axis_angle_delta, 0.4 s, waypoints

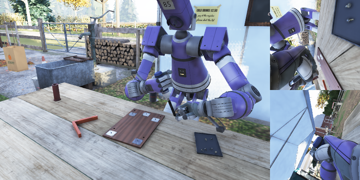R 476 133 288, -55 72 42, 82 57 9, 0, tips 35 64 103, 20 38 68, 5 37 67, -9 34 61. L 483 149 90, 38 -80 -47, 92 38 9, 0, tips 19 -41 106, 19 -54 107, 7 -44 64, -10 -42 57. Base. Camera 1186 430 498, -77 -54 -35, -58 82 0

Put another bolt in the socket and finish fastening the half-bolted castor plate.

right position: 0.0 0.0 0.1; rotation: -0.68 -0.73 0.00 0.3; thumb: -0.1 0.2 -0.1; index: 0.1 0.7 -0.9; middle: 0.1 0.7 -0.8; ring: -0.1 1.0 -0.8
left position: -0.2 -0.2 0.2; thumb: 0.1 -0.3 -0.1; index: 0.1 0.3 -0.2; middle: 0.0 0.0 0.0; ring: 0.0 0.1 0.1
base: 0.0 0.0 0.0
